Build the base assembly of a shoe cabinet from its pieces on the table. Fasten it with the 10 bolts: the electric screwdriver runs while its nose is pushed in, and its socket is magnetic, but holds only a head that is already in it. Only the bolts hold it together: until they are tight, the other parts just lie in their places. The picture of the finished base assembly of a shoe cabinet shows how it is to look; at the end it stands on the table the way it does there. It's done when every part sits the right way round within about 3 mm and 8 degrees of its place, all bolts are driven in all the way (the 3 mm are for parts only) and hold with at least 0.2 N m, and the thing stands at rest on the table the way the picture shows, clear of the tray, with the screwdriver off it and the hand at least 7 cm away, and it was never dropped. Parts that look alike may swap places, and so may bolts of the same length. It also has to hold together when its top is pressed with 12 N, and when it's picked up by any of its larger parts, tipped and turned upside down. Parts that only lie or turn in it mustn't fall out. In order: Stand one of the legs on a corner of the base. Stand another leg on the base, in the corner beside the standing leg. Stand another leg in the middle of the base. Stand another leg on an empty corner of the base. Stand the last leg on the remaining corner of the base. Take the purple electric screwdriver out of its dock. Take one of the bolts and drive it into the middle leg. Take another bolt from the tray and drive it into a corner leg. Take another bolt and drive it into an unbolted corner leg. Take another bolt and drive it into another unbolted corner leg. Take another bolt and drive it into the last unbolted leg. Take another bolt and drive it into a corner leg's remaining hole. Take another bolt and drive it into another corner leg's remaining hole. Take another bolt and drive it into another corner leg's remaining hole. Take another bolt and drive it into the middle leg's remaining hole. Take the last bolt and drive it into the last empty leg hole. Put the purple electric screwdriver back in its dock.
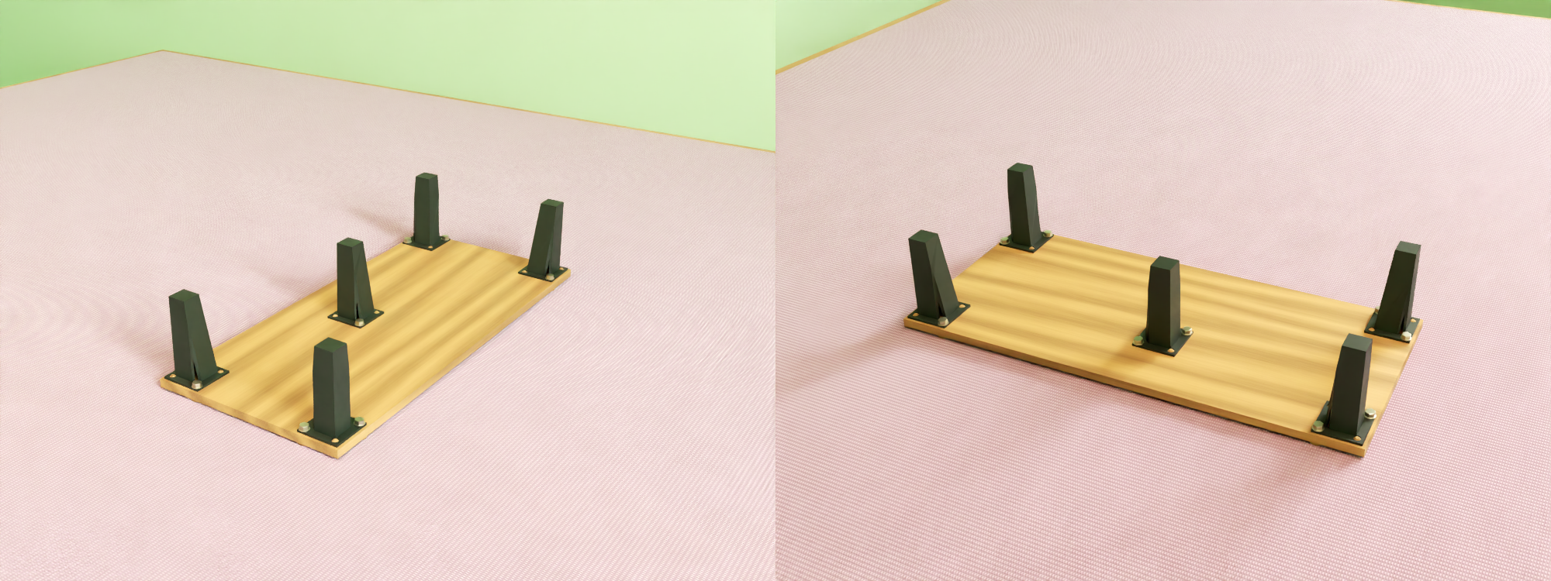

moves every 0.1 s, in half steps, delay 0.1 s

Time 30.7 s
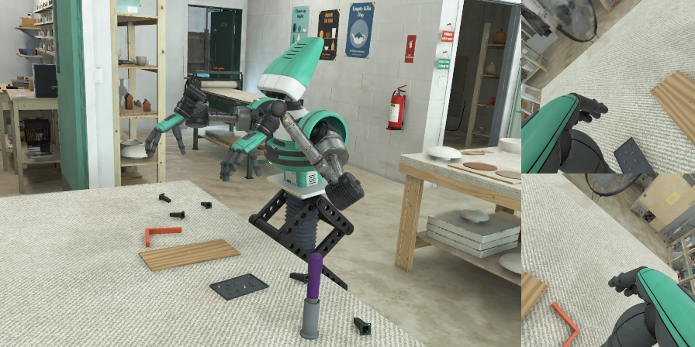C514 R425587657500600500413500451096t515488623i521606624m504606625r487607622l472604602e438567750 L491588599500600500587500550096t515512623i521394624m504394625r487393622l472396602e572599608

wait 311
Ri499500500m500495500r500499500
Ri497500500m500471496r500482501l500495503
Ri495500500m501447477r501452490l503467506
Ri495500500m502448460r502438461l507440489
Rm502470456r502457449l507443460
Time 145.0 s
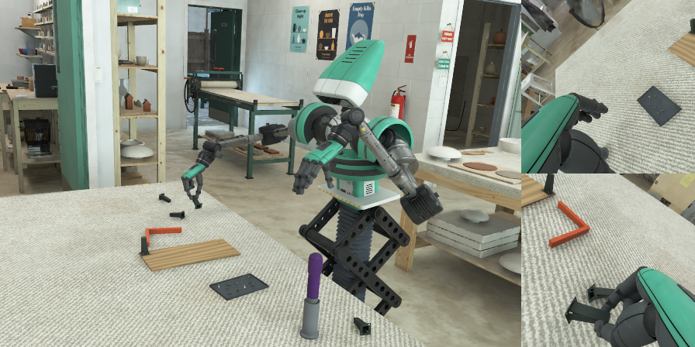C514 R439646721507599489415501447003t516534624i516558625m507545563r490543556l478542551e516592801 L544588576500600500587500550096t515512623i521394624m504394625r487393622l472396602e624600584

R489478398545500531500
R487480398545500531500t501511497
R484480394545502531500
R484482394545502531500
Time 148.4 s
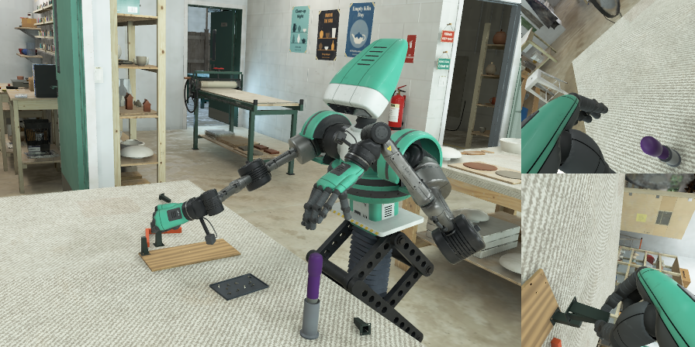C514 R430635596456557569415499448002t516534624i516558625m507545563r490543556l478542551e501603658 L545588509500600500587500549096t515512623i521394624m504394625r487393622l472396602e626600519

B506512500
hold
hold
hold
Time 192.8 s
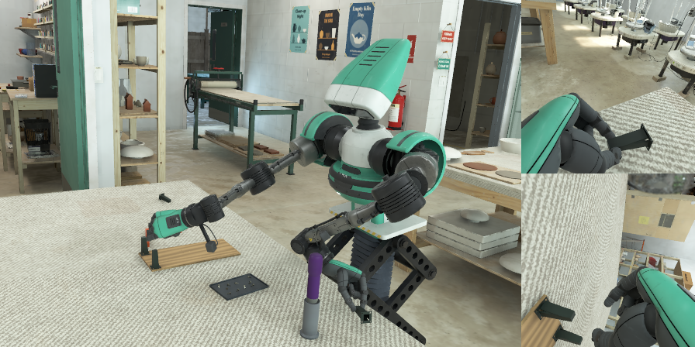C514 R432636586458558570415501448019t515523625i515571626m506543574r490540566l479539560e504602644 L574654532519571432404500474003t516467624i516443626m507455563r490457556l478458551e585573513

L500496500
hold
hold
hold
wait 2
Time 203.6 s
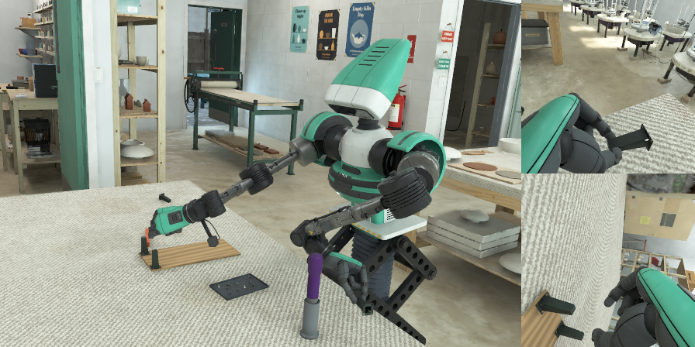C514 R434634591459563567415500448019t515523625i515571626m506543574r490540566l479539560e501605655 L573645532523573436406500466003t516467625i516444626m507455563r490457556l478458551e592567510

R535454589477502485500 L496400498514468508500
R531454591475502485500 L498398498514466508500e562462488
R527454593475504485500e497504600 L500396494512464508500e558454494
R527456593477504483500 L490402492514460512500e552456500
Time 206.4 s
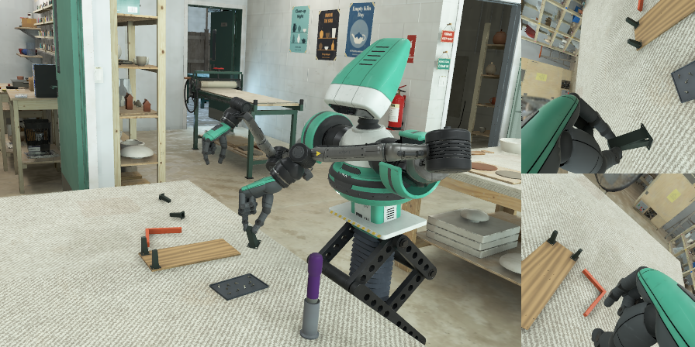C514 R464595671500600500413500451019t515523625i515571626m506543574r490540566l479539560e526606728 L497604533484589457593499462003t516467624i516444626m507455563r490457556l478458551e601542513

L428516506470450505500
L432530506470450503500
L440542508470450503500t500489496
L454562510472452501500e379528582
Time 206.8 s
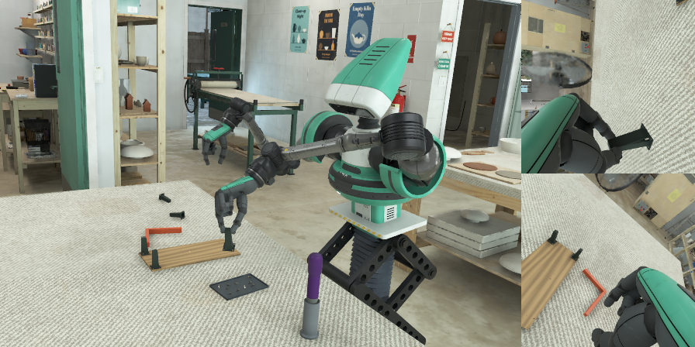C514 R464596671500600500413500451019t515523625i515571626m506543574r490540566l479539560e526606728 L483607533501578438600498498003t516467624i516444626m507455563r490457556l478458551e576541526

L466586509474454499500
L478602505476460499500e408592561
L488608502478464497500t501488497e429622542
L494606500482468495500e447632540
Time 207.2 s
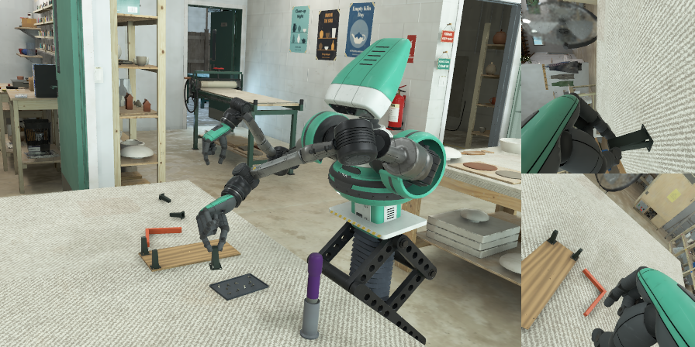C514 R464596672500600500413500451019t515523625i515571626m506543574r490540566l479539560e526606728 L478621534520568430596499527003t516467624i516444626m507455563r490457556l478458551e560551537

L496602500484472495500e460626547
L498576500486478496500
L504558502490486496500
L502530502494492498500
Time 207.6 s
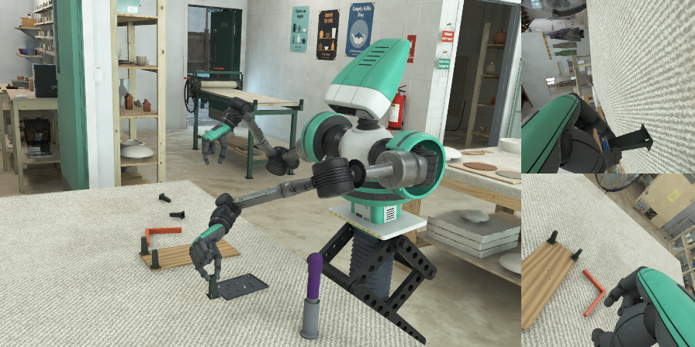C514 R464596671500600500413500451019t515523625i515571626m506543574r490540566l479539560e526606728 L477642533538559429588500548003t516467624i516444626m507455563r490457556l478458551e551577548

hold
hold
L500500500500502500500
hold
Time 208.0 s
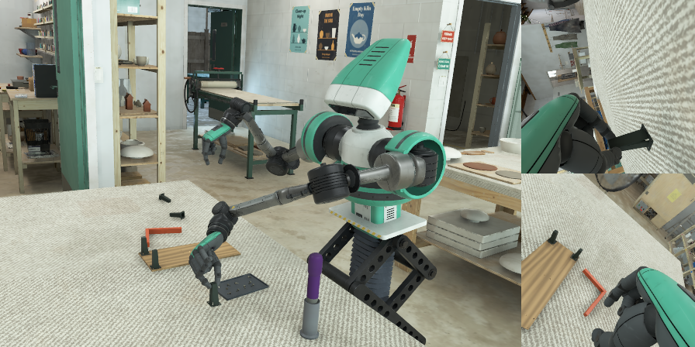C514 R464596671500600500413500451019t515523625i515571626m506543574r490540566l479539560e526606728 L478644534540558429587501550003t516467624i516444626m507455563r490457556l478458551e550578549

hold
hold
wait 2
B499496500
B498490500
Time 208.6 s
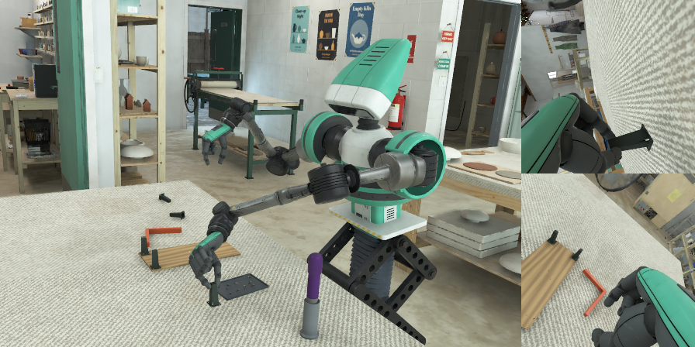C514 R464596671500600500413500451019t515523625i515571626m506543574r490540566l479539560e526606728 L477644534540558429587501549003t516467624i516444626m507455563r490457556l478458551e550578549

B497483500
B497478500
B496472500
B495466500
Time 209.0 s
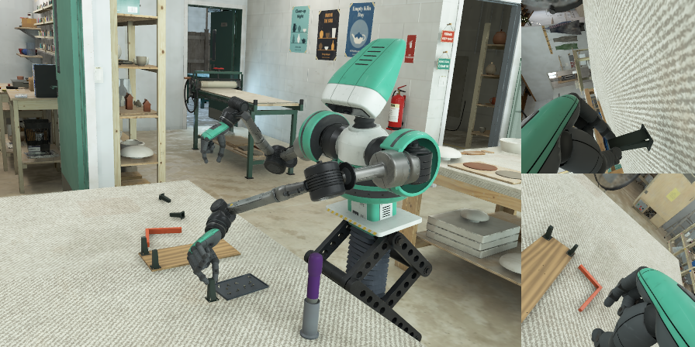C514 R461596679500600500413500451019t515523625i515571626m506543574r490540566l479539560e524606734 L475644541540558429587501549003t516467624i516444626m507455563r490457556l478458551e548578555

B493461501
B493457501
B492453500
B492450500
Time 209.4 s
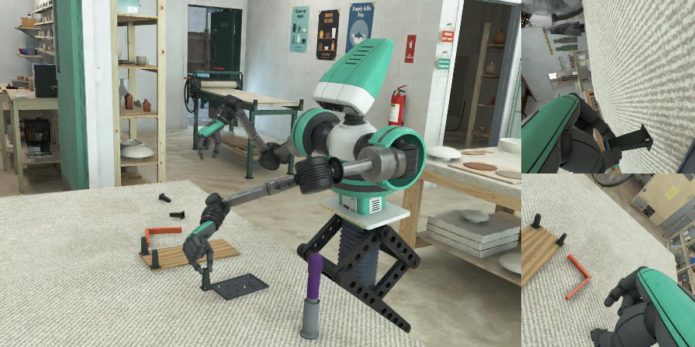C514 R456596694500600500413500451019t515523625i515571626m506543574r490540566l479539560e518606749 L469644556540558429587501549003t516467624i516444626m507455563r490457556l478458551e543578570

B491447501
B491445501
B491444500
B491444500
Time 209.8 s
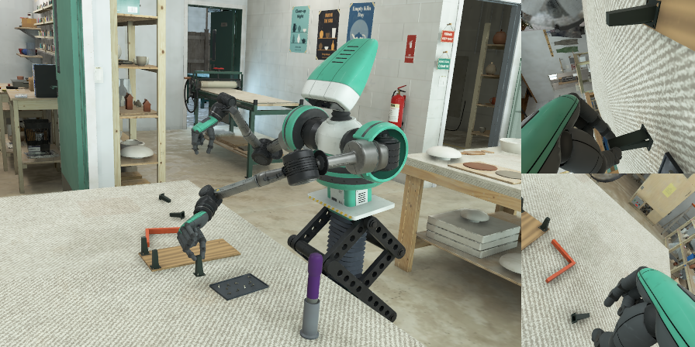C514 R447596718500600500413500451019t515523625i515571626m506543574r490540566l479539560e508606775 L461644580540558429587501549003t516467624i516444626m507455563r490457556l478458551e533578596

B491445500
B491446500
B491448500
B492450501
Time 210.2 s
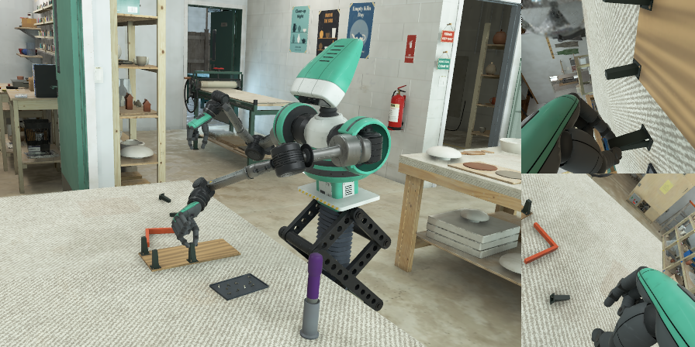C514 R439596739500600500413500451019t515523625i515571626m506543574r490540566l479539560e500606796 L453644602540558429587501549003t516467624i516444626m507455563r490457556l478458551e525578618

B493454501
B493458500
B493463500
B495467500
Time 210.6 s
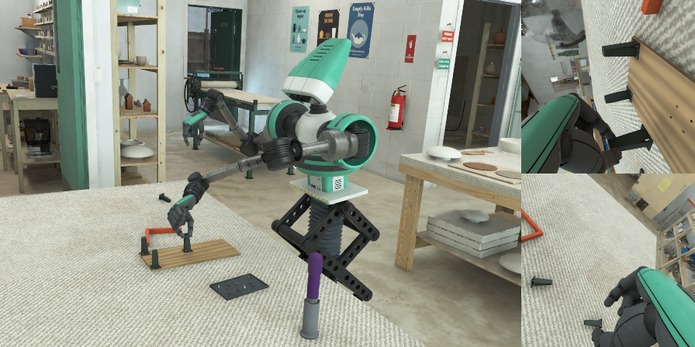C514 R433596755500600500413500451019t515523625i515571626m506543574r490540566l479539560e495606810 L447644617540558429587500549003t516467624i516444626m507455563r490457556l478458551e520578631

B496473500
B497479500
B497485500
B499492500
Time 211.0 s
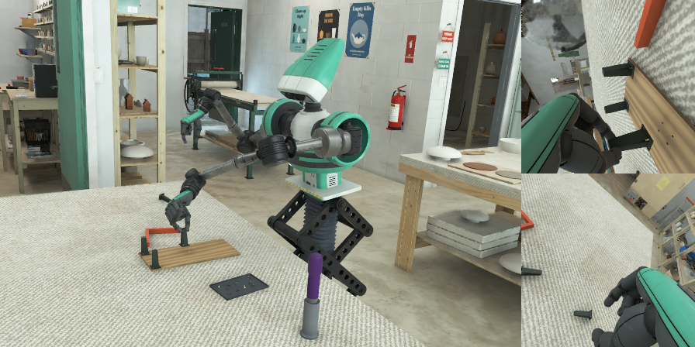C514 R429596765500600500413500451019t515523625i515571626m506543574r490540566l479539560e491606821 L443644627540558429587501549003t516467624i516444626m507455563r490457556l478458551e516578642

hold
hold
hold
hold
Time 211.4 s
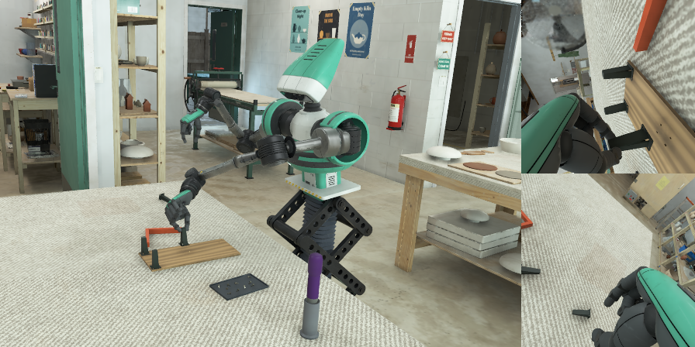C514 R429596765500600500413500451019t515523625i515571626m506543574r490540566l479539560e490606823 L443644628540558429587501549003t516467624i516444626m507455563r490457556l478458551e516578644

hold
hold
hold
hold
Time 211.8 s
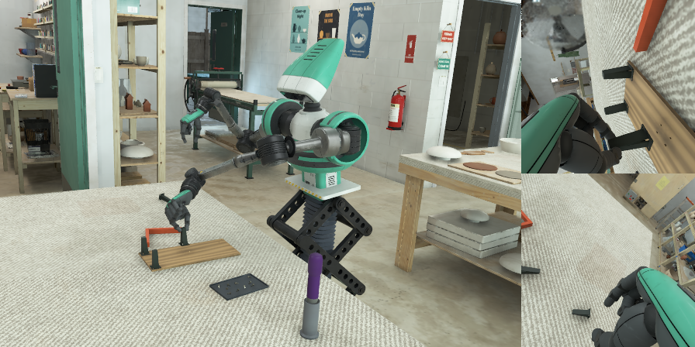C514 R429596766500600500413500451019t515523625i515571626m506543574r490540566l479539560e490606823 L443644628540558429587501549003t516467624i516444626m507455563r490457556l478458551e516578644

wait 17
Lt501489497
hold
hold
hold
hold
Li502512495
hold
